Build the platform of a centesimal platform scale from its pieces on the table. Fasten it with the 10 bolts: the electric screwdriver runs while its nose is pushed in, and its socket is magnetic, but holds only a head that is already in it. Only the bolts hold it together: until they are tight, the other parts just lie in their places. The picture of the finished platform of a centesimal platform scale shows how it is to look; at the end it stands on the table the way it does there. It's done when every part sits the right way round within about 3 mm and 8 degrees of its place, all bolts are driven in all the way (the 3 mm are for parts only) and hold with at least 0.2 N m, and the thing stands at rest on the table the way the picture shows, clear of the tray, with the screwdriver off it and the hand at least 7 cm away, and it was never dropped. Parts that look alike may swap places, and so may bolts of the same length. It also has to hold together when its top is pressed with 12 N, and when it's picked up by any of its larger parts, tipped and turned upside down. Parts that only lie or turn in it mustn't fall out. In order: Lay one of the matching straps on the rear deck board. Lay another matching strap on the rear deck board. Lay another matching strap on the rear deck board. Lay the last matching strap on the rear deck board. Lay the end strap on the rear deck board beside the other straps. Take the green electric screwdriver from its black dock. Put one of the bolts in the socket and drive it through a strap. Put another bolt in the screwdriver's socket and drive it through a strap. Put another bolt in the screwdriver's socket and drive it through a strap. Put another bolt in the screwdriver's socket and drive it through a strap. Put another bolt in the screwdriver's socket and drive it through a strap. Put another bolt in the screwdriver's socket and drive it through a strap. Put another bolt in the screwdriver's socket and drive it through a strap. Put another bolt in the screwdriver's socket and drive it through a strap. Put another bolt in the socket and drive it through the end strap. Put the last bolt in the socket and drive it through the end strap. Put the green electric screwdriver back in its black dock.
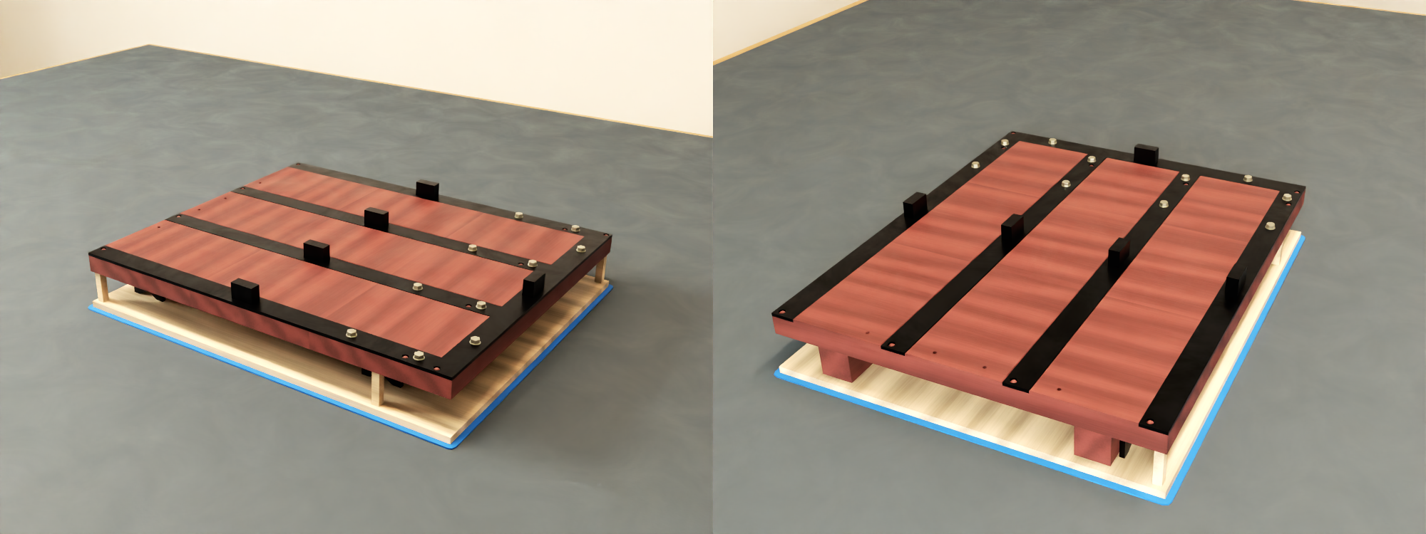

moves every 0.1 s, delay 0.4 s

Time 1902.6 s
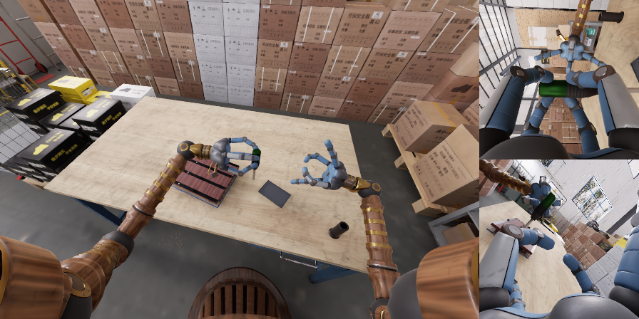C551 R567645363408481533534500594029t500476663i646500657m500524663r354500657e608668239 L515634363599501488491568428038t500531676i530503677m499473676r473497676e395660283 E500550

L500498498t497480489 B499499440
Lt497480489 B499499433
Lt497480489 B499500428
Lt497480489 B499500425
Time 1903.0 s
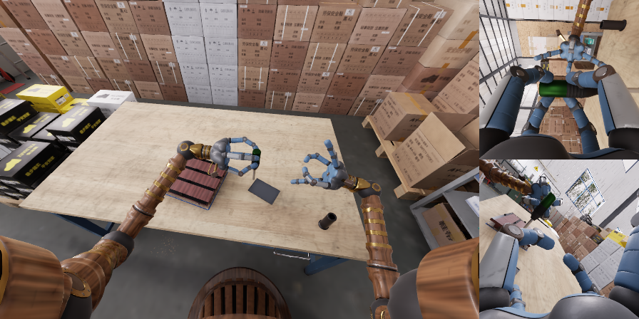C551 R567645363408481533534500594029t500476663i646500657m500524663r354500657e608668238 L515634363599501488491568428038t500531676i530503677m499473676r473497676e395660283 E500550

Lt497480489 B499500424
Lt497480489 B499500424
Lt497480489 B499500426
Lt497480489 B500500430
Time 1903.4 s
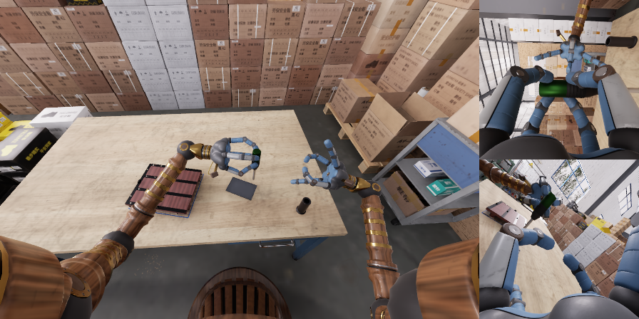C551 R567645363408481533534500594029t500476663i646500657m500524663r354500657e608668238 L515634363599501488490568428038t500531676i530503677m499473676r473497676e395660283 E500550

Lt497480489 B500500435
Lt497480489 B499499442
Lt497480489 B499499451
Lt497480489 B500500461
